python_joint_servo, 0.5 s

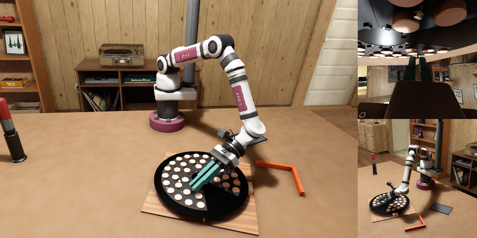R joints -29 62 86 -89 78 -49, 478 27 56, 33 -78 -53, 94 32 12, 6. Camera 951 -117 520, -88 16 -46, 16 99 4
arm.servo_j([-0.498, 1.075, 1.504, -1.558, 1.365, -0.863])
arm.gripper.move(0.006)

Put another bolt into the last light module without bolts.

arm.servo_j([-0.495, 1.082, 1.505, -1.560, 1.357, -0.854])
arm.gripper.move(0.000)
